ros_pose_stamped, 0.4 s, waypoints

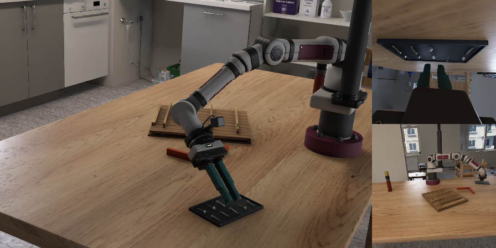R 92 557 34, -74 35 -58, -44 -90 1, 13. Camera -309 1556 567, 44 -84 -32, -87 -49 6
pose: {position: {x: 0.0922, y: 0.5572, z: 0.0344}, orientation: {x: -0.865, y: 0.203, z: 0.448, w: 0.098}}
gripper: {position: 0.0130}

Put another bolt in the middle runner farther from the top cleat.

pose: {position: {x: 0.0898, y: 0.5600, z: 0.0309}, orientation: {x: -0.865, y: 0.195, z: 0.450, w: 0.103}}
